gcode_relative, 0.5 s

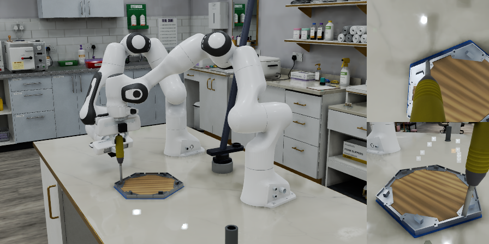R 430 -213 105, -21 94 -26, 98 21 0, 2. L 478 -77 200, 0 1 -100, -99 -12 0, 34. Camera 1062 1658 707, -45 -86 -23, -89 46 -2

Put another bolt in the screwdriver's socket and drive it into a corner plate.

T1 G91 G1 X0.0 Y0.0 Z0.0 A0.0 B0.0 C0.0 S0.3
T2 G91 G1 X-0.2 Y-0.1 Z16.9 A0.0 B0.0 C0.0 S27.1
